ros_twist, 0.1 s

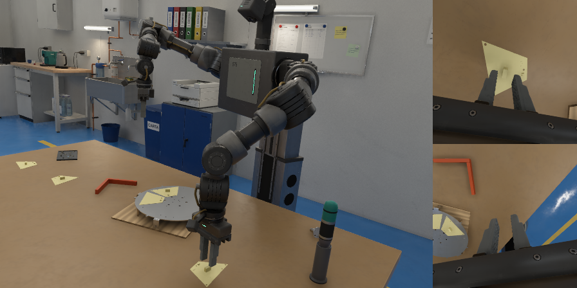R 440 -301 1047, 0 -1 -100, -39 -92 1, 22. L 538 462 800, 1 0 -100, 18 -98 0, 26. Base. Camera 998 1158 1353, -53 -81 -26, -84 53 7

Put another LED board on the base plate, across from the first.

right_twist: {linear: {x: 0.000, y: 0.000, z: 0.000}, angular: {x: 0.00, y: 0.00, z: 0.00}}
right_gripper: {position: 0.022}
left_twist: {linear: {x: 0.000, y: 0.000, z: -0.064}, angular: {x: 0.00, y: 0.00, z: 0.00}}
left_gripper: {position: 0.026}
cmd_vel: {linear: {x: 0.000, y: 0.000}, angular: {z: 0.00}}
